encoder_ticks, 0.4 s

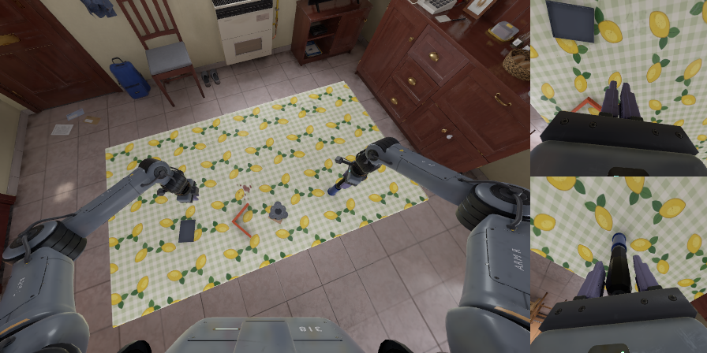R joints 71 46 -106 70 -58 -3 -133, 503 -383 186, -1 0 -100, 93 -37 -1, 51. L joints 43 50 -68 86 -70 -27 25, 429 330 172, -1 0 -100, 100 0 -1, 9. Torso joints 716. Base. Head 0 69. Camera 216 0 983, 36 0 -93, 0 -100 0
2853,2570,843,2848,1391,2016,536,51,2535,2620,1270,3026,1252,1743,2333,9,716,0,0,2048,2048,2830

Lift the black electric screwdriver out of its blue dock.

2844,2563,839,2835,1404,2018,524,11,2535,2620,1270,3026,1252,1744,2333,10,716,0,0,2048,2046,2830
